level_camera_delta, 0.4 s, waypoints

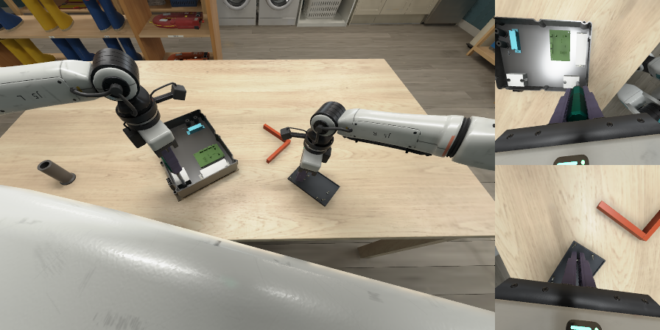R 180 554 311, 0 100 -1, 33 1 94, 6. L -206 431 280, 1 100 0, 68 -1 -73, 29. Base. Camera 571, 0 84 54, 100 0 0

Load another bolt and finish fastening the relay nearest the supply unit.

R501499494500502500497 L499510500500500500471 B501500500
